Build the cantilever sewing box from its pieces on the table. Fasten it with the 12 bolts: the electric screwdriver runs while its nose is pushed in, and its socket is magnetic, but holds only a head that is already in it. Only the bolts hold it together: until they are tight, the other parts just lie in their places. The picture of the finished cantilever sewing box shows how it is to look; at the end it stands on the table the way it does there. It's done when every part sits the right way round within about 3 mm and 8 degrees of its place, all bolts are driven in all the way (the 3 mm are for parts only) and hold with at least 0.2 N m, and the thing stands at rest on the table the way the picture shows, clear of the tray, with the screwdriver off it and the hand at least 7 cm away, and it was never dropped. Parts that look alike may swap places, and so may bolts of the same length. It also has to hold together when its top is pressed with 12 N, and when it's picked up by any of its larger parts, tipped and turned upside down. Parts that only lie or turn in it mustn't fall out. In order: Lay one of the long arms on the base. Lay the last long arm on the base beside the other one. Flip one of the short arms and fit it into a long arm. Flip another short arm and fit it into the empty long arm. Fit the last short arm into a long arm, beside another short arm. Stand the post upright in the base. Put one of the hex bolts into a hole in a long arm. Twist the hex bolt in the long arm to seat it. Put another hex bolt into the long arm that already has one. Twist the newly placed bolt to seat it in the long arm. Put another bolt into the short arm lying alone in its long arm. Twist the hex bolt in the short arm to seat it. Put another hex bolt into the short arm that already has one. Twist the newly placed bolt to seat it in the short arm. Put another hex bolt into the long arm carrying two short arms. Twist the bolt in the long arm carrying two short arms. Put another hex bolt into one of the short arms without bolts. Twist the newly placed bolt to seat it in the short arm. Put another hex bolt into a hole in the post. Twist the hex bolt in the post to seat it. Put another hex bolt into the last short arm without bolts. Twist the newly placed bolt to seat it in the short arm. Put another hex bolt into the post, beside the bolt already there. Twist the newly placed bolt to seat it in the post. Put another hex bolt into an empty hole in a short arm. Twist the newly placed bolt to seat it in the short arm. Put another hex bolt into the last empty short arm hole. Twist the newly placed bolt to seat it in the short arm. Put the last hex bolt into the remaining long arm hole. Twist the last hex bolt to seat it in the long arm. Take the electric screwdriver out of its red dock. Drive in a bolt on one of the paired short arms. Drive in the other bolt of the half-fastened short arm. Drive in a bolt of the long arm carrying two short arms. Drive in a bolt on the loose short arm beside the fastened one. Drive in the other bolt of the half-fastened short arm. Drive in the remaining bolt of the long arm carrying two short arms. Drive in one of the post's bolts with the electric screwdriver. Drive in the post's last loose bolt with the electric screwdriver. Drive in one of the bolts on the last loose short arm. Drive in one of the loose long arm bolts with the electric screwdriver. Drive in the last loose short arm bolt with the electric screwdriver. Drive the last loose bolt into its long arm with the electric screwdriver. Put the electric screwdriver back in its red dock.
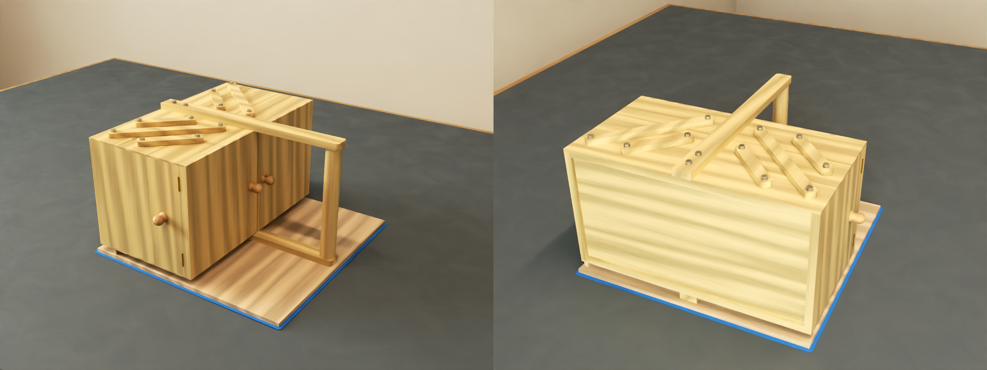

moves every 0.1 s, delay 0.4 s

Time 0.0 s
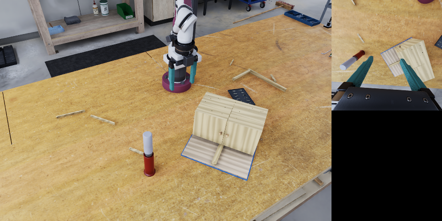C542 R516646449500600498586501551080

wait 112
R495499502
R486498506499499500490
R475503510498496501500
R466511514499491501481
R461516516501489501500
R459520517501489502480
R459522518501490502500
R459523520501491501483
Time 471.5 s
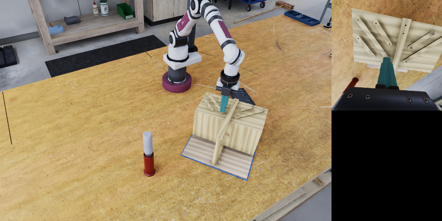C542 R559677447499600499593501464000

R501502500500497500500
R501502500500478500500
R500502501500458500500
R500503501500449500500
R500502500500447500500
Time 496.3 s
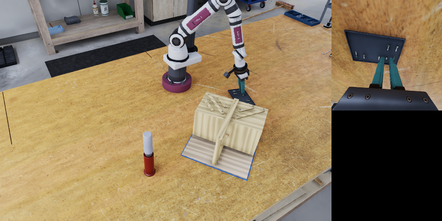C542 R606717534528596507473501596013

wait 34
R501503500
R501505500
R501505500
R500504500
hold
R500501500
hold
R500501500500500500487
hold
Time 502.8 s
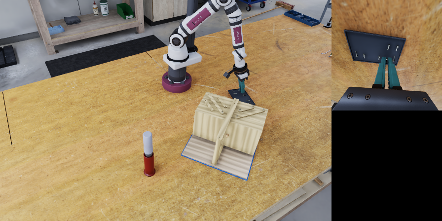C542 R607717534528596507473501596006

R495460472480495491500
R495470473481495494500
R494476474482496497500
R493478473481496499500
R489477464476495502500
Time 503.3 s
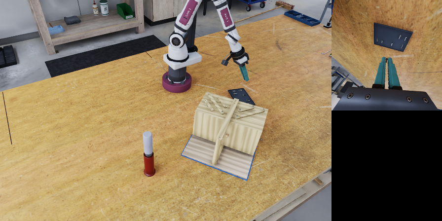C542 R606693528545589495472520594006

R484476454471496506500
R478478450470497510500
R474482449471499514500
R471486450472500518500
R468489452474502522500
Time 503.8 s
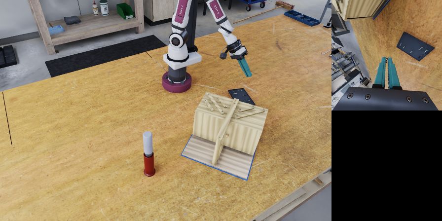C542 R602677513554578469466554577006

R465492455477503525500
R463496458481504527500
R461498461484504529500
R461500465486505531500
R460503469489506532500
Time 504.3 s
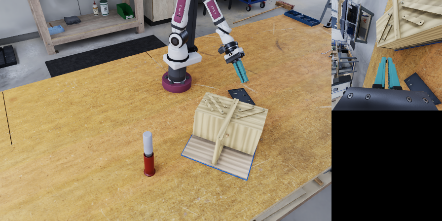C542 R589667487540565435446574540006

R460506472492507532500
R461509476496507532500
R464512479498507529500
R472514485500506521500
R481515491501505514500
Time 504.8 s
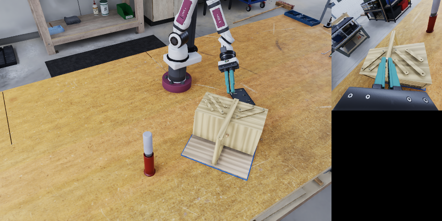C542 R569666465503553415415546525006

R490514496501503507500
R497511499
R499506500
R500502500
hold
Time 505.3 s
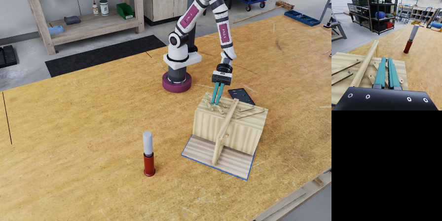C542 R551672454470542414406502534006

hold
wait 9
R500501501501500500500
R500501502502500500500
hold
hold
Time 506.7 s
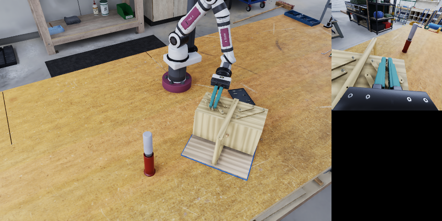C542 R549676453467542415407499536006

R500501500
hold
R500501500
R500501500
R500501500
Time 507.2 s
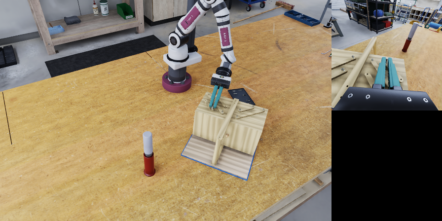C542 R549676454467543416407498536006

R500502500
R500502500
R500502500
hold
hold
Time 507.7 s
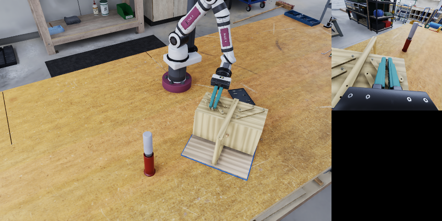C542 R549677454467543416407498536006

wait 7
R500500500500500500514
R500500500500500500507
hold
hold
hold
hold
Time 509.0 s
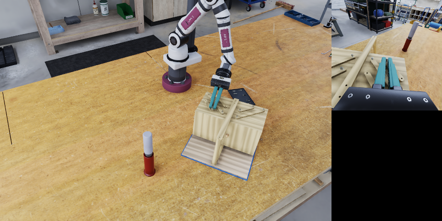C542 R549678454467543416407498536006

R500497500
R500491500501498499500
R500491500503496496500
R500496500506493492500
R500499501507491489500
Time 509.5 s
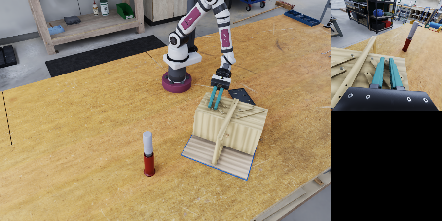C542 R549678454467543416407498536013

R500499501508491488500
R500500501510491487495
R499500501511492487500
R499500502511492488500
R500500502511492488500
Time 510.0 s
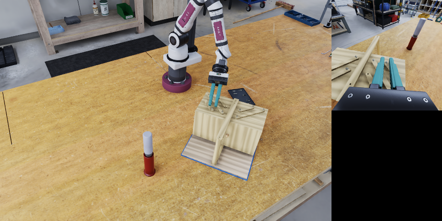C542 R549675454481552417404506526013

R500501502513492490494
R500501502513492492500
R501500502513491494500
R499501502515490496500
R499501502515490499500
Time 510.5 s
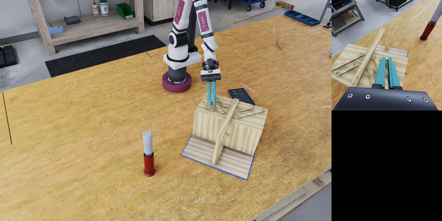C542 R549675454505568427404524515006

R499501503515490502500
R499501502514489503500
R499501502514488505500
R500501502513488507500
R500501501512489509500
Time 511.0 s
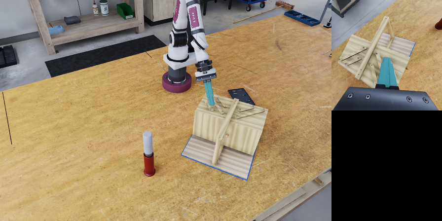C542 R548675455526584452405532505000

R500500501511489510500
R500500501510489510500
R500501501509489510500
R500501501508490511500
R500500500506492510500
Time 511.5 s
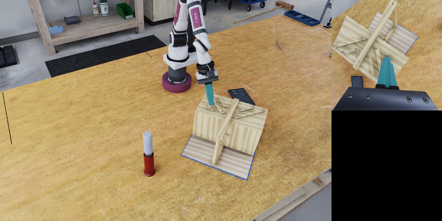C542 R548675456522596481403521492000

R500500500504494507500
R500500500502497504500
R501501500501499502500
hold
hold
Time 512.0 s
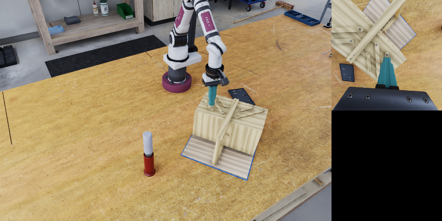C542 R548675456504600500403504475000

hold
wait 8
R500500498
R502502492
R503504489
R502504494
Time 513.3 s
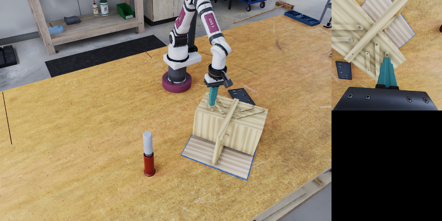C542 R548675456500600502404501472000

hold
R500502500
R500502500
R500503500
hold
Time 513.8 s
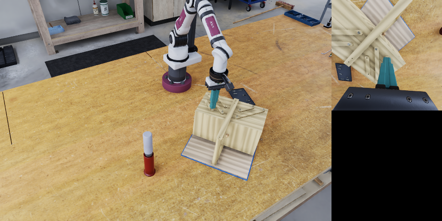C542 R549676453500600502404501472000

hold
R500503501
hold
R500502501500491500500
R500502500500471500500
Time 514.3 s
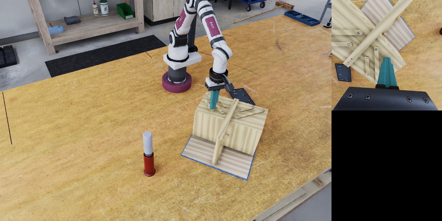C542 R549677453500600502404501472000

R500502500501454500500
R500502500501448500500
R500502501500447500500
R500502501500446500500
R500502501501446500500
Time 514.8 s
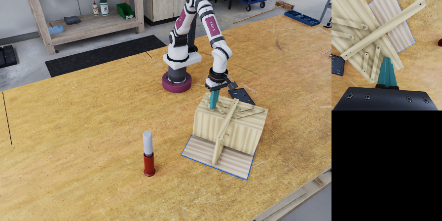C542 R549677453500600501416501446000

R500502500501447500500
R500502500500447500500
R500502500500447500500
R500502501501447500500
R500502501501447500500
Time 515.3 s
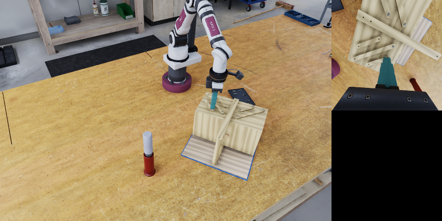C542 R549677452498600501501501400000

R500502500500447500500
R500502500500446500500
R500502500500446500500
R500502500500447500500
R500502501500455501500
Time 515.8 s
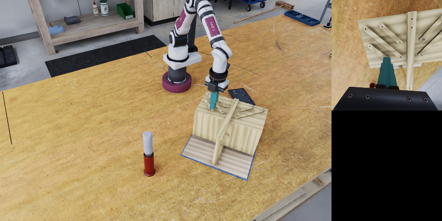C542 R549677452499600499585501447000

R500502501500476501500
hold
R500502500501499500500
hold
hold
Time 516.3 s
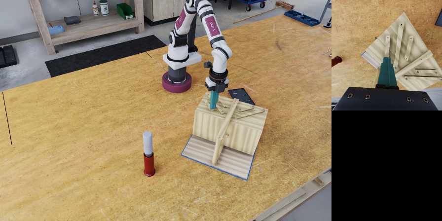C542 R550677452500600498595501530000

hold
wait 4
R500502500500512500500
R499502500500533500500
R499502500500548500500
R500502501500553500500
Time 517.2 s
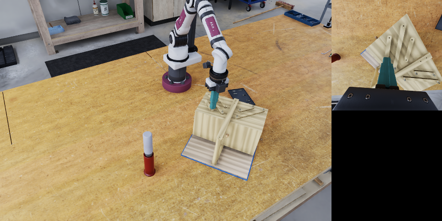C542 R550677452500600498593501536000

R500502501500554500500
R500502500500553500500
R500502500500553500500
R500502500500554500500
R500502501500554500500
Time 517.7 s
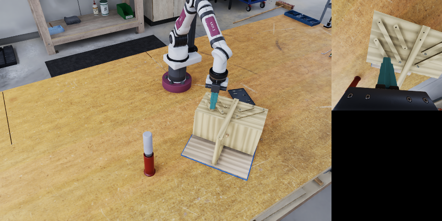C542 R550677452499600499593501464000

R500502501500553499500
R500502500500553499500
R500502500500554500500
R500502501500554500500
R500502501500554500500
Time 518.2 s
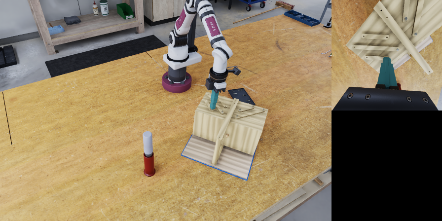C542 R549677452498600500518501402000

R500502500500553500500
R500502500500553500500
R500502500500554500500
R500502500500554500500
R500502500500553500500
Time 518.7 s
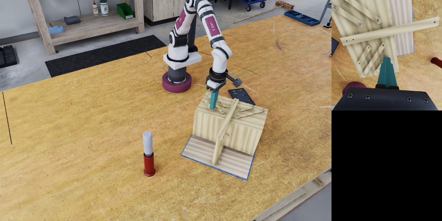C542 R549677453500600501433501426000

R500502501500553500500
R500502501500554500500
R500502500500554500500
R500502500500553500500
R500502500501554500500
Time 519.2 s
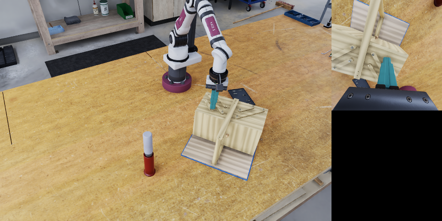C542 R549677453501600501404501527000

R500502500501554500500
R500502500500553500500
R500502500500553500500
R500502500500553500500
R500502500500542500500
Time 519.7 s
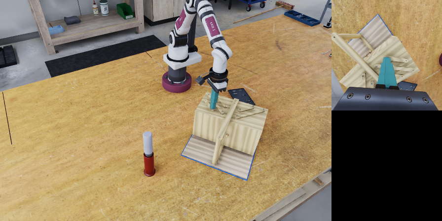C542 R550677453502600500473501596000

R500502501500520500500
hold
hold
hold
hold
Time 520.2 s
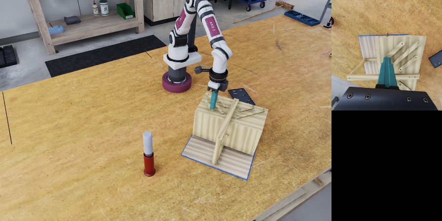C542 R550677453501600498554501584000

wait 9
R500499500500500499500
R500492500499498497500
R500487500497496492500
R500490501494493486500
R500494501491490483500
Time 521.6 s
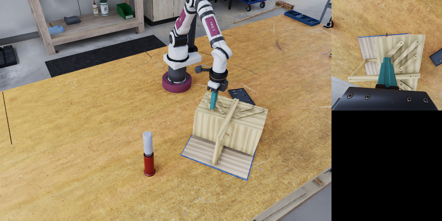C542 R550677453501600498557501582000

R500495501489489483500
R501496501486489485500
R501497500484490489500
R500497500483491493500
R500497501481491497500
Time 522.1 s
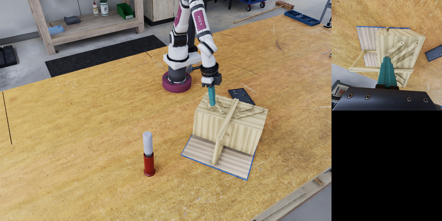C542 R550672453524596489546499589000

R500498501481491501500
R500499501481490505500
R500499501481490508500
R501499501482490511500
R501499501484489514500
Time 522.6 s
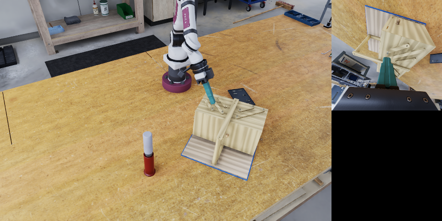C542 R550671454542584465531523592000

R500499501485489516500
R500499501486489518500
R500499501488489520500
R501499500490489520500
R501500500494491516500
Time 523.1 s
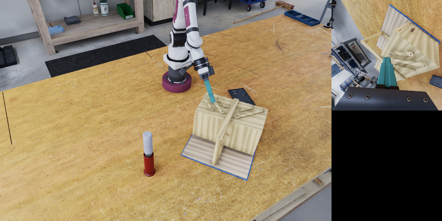C542 R550670455535576446506556583000

R500501501497493513500
R500500501498494513500
R500500500499493516500
R501500501500490521500
R501500501502489522500
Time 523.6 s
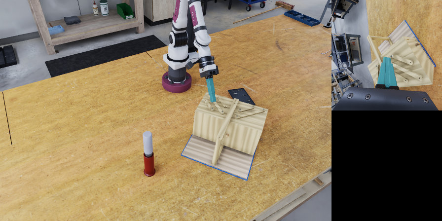C542 R550671455521575437470566569000

R500501500504489521500
R500501500506489520500
R500501500508490519500
R500501500511490516500
R500502501514490514500
